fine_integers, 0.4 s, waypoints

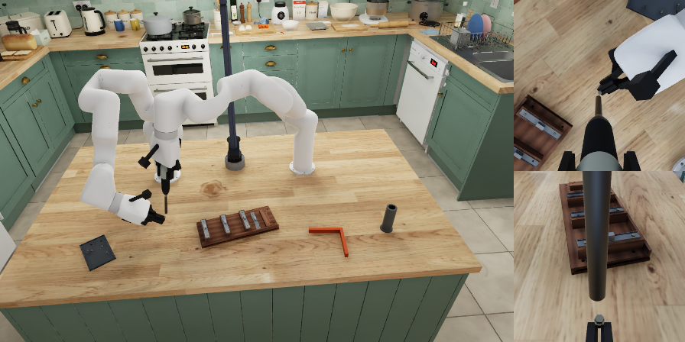R 449 -299 92, 0 83 -56, 100 0 0, 2. L 448 -229 310, 1 -19 -98, -61 -78 14, 34. Camera 1444 44 1028, -80 4 -60, 7 100 -3
44907,-29860,9159,-16295,-16361,-8694,194,44758,-22943,30968,28073,-9513,1034,3413

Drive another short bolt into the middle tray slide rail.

44789,-29317,9756,-16295,-16361,-8695,0,44754,-22940,31069,28064,-9514,1041,17
